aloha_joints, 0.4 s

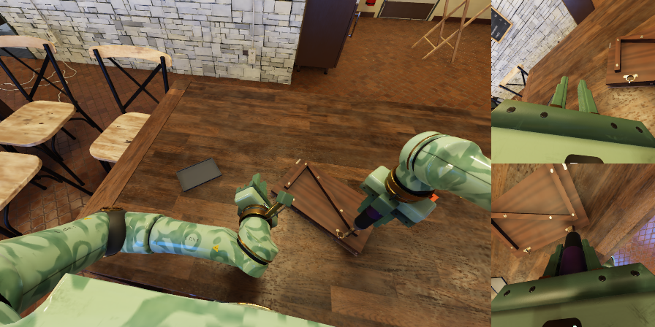R joints 55 57 -62 125 108 -118 -33, 371 -247 939, 0 0 -100, -71 -70 0, 33. L joints 39 17 -87 114 4 -118 -108, 427 23 925, 93 4 -36, -26 -62 -74, 20. Torso joints 365. Base. Camera 130 12 1394, 60 10 -79, 16 -99 0
[0.674, 0.296, -1.519, 1.983, 0.071, -2.059, -1.886, 0.18, 0.958, 0.987, -1.083, 2.180, 1.883, -2.059, -0.573, 0.30, 0.365, 0.000, 0.000, 0.000]

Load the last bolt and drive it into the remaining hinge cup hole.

[0.675, 0.296, -1.519, 1.982, 0.072, -2.059, -1.887, 0.18, 0.944, 0.985, -1.082, 2.176, 1.864, -2.049, -0.582, 0.21, 0.365, 0.000, 0.000, 0.000]
